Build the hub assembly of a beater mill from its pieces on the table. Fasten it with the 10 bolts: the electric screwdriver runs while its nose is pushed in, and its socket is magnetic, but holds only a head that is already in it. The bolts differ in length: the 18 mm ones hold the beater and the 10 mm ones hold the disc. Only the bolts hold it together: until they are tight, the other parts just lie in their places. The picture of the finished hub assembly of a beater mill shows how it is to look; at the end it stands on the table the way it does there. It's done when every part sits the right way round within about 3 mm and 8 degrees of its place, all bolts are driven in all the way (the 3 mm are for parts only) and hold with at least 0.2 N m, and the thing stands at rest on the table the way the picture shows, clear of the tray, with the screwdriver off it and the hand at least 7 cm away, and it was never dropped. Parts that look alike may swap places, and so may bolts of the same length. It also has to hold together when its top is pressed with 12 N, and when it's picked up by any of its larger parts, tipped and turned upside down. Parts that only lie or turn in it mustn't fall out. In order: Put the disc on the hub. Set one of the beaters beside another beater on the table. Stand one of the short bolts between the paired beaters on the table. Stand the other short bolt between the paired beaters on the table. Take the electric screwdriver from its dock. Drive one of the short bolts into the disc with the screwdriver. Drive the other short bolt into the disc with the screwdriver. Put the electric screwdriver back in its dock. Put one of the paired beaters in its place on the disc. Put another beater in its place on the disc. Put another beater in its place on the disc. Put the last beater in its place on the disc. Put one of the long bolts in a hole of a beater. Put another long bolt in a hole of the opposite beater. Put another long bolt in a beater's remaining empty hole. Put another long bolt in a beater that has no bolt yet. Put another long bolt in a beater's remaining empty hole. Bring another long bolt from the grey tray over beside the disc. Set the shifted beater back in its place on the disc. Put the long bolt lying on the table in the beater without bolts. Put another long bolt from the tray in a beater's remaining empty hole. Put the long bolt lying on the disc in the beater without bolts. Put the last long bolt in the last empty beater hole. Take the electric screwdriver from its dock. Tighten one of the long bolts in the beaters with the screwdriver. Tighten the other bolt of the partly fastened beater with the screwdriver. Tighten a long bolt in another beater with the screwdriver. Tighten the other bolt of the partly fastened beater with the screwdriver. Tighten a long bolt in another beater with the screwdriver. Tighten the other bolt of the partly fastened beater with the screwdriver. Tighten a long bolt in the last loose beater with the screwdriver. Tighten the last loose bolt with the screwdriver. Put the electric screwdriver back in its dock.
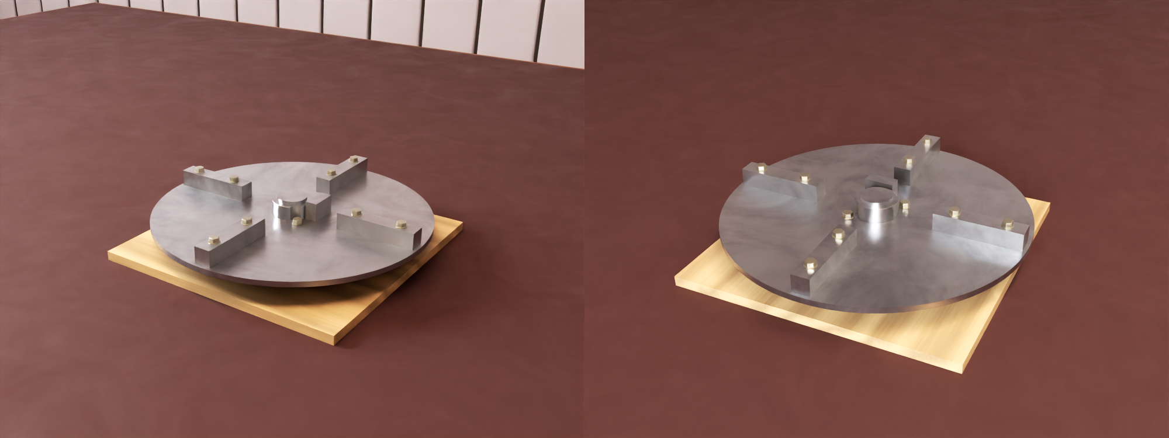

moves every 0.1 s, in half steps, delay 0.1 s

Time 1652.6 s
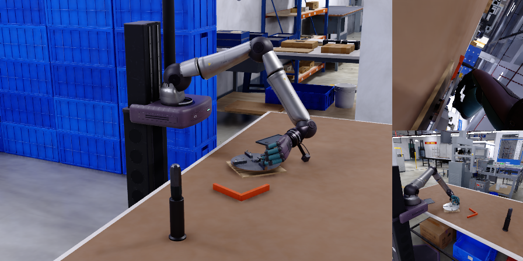C517 R552666681406533498503503400000t518540606i519552608m507543571r490540563l479540557e557575746

hold
hold
hold
hold
hold
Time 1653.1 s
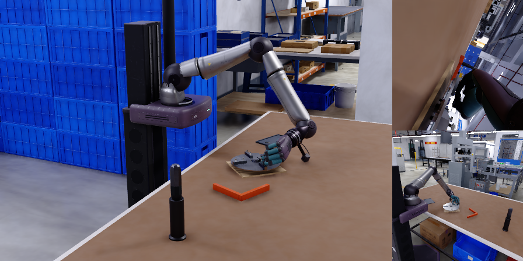C517 R552666681406533498503503400000t517540606i519552608m507543571r490540563l479540557e557575746

hold
hold
hold
hold
hold
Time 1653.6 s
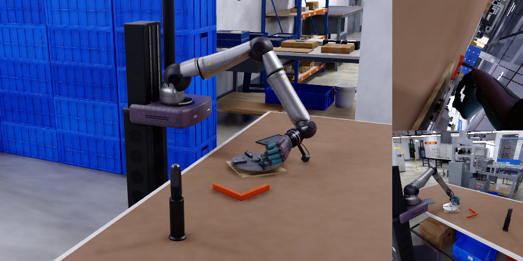C517 R552666681406533498503503400000t518540606i519552608m507543571r490540563l479540557e557575746

hold
hold
hold
hold
hold
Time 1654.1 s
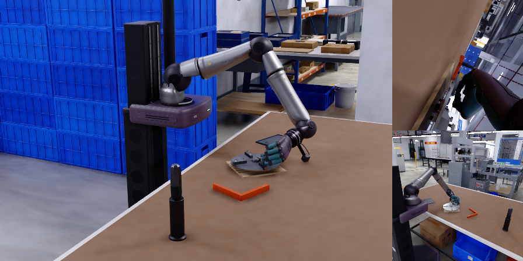C517 R552666681406533498503503400000t518540606i519552608m507543571r490540563l479540557e557575746

hold
hold
hold
hold
hold
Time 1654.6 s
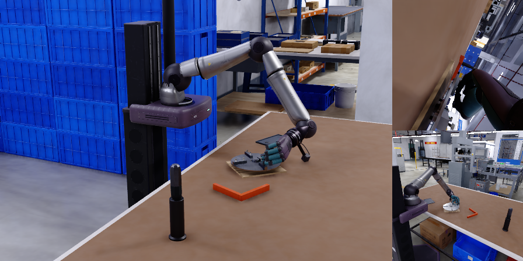C517 R552666681406533498503503400000t517539606i519552608m507543571r490540563l479540557e557575746

hold
hold
hold
hold
hold
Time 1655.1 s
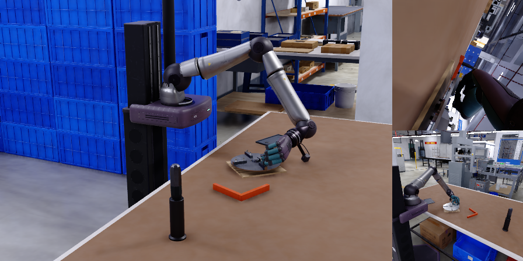C517 R552666681406533498503503400000t518539606i519552608m507543571r490540562l479540557e557575746

hold
hold
hold
hold
hold
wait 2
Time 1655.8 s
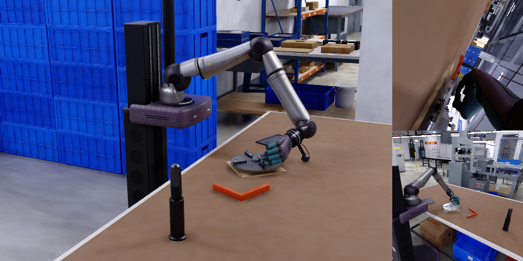C517 R552666681406533498503503400000t518539606i519552608m507543571r490540562l479540557e557575746

hold
hold
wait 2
Rt500501500
Rt500499500i500501500
Rt500496500i500503500
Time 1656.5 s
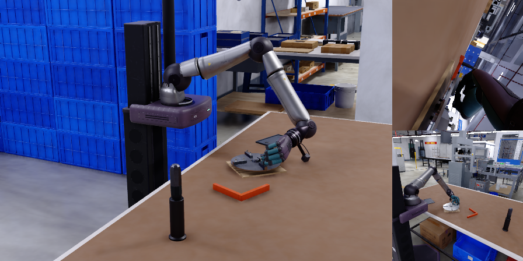C517 R552666681406533498503503400000t518540606i519552608m507543571r490540562l479540557e557575746

Rt500494500i499506500
Ri499508500m500500502r500500502l500499501
Ri499508500m500500503
Ri499504500r500500503l500499502
Ri500501500
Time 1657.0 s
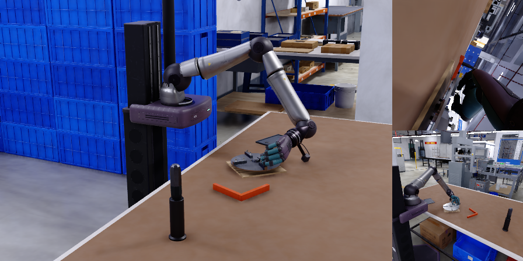C517 R552666681406533498503503400003t517534606i518561607m507543573r490540564l479539558e557575746

hold
Rm499500501
R502494499499500498500
R509488499499500496500m500500501
R517478501499500488500
